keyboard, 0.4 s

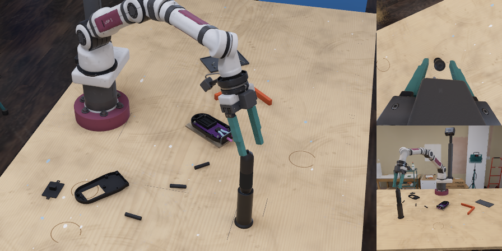R 135 908 1124, 27 92 -28, -71 -1 -71, 48. Camera 1160, -1 60 80, 100 1 0

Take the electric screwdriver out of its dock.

> a1 f16 s1 i1 j1
